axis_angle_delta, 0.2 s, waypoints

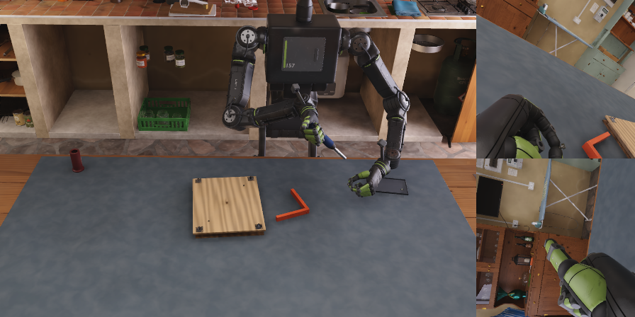R 555 38 367, 74 62 28, 67 -62 -41, 0, tips 65 95 80, 23 40 64, 5 41 70, -11 39 71, -29 44 70. L 478 159 75, 6 -94 -33, -100 -6 0, 0, tips 17 -39 106, 19 -52 108, 6 -43 71, -10 -40 63, -21 -39 57. Base. Camera 1916 -252 1201, -82 0 -57, 0 100 1

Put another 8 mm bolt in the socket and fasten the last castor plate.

right position: 0.0 0.0 0.0; rotation: 0.08 1.00 -0.01 0.3; thumb: 0.0 0.0 -0.1; index: 0.0 0.1 -0.4; middle: 0.0 0.2 -0.4; ring: 0.0 0.1 -0.5; little: 0.0 0.0 -0.1
left position: 0.0 0.0 0.0; thumb: 0.0 -0.1 0.0; index: 0.0 0.1 0.0; middle: 0.0 0.0 0.0; ring: 0.0 0.0 0.0; little: 0.0 0.0 0.0
base: 0.0 0.0 0.0
